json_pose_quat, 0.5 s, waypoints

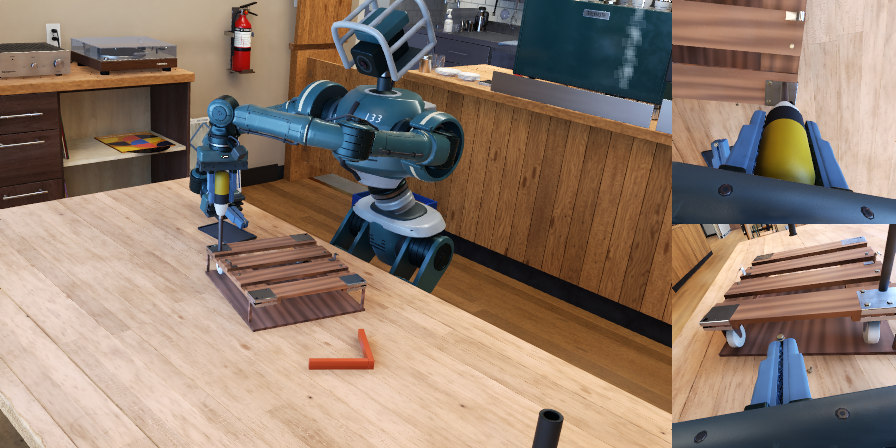R 420 -90 91, 1 96 -28, 100 -1 1, 2. L 550 -1 214, 0 -1 -100, 93 -38 0, 35. Base. Camera 1506 1363 803, -65 -66 -36, -73 68 8
{"right": {"position": [0.420, -0.090, 0.091], "rotation": [0.421, -0.566, -0.564, -0.429], "gripper": 0.002}, "left": {"position": [0.550, -0.001, 0.214], "rotation": [0.003, 0.830, 0.558, -0.004], "gripper": 0.035}, "base": [0.000, 0.000, 0.000]}

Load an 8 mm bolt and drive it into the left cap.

{"right": {"position": [0.420, -0.090, 0.090], "gripper": 0.000}, "left": {"position": [0.544, -0.003, 0.242], "rotation": [0.001, 0.830, 0.557, -0.007], "gripper": 0.000}}
